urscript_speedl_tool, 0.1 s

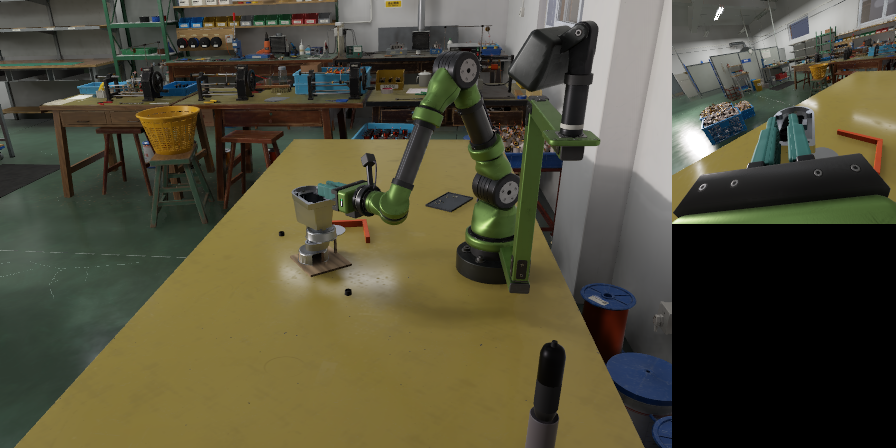R -38 421 1206, -66 5 75, 75 1 66, 16. Camera 648, -1 39 92, 100 4 0

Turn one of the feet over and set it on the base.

speedl(in_tool([-0.021, 0.078, -0.004, 0.02, -0.01, -0.02]), a=5)
rq_move(255)
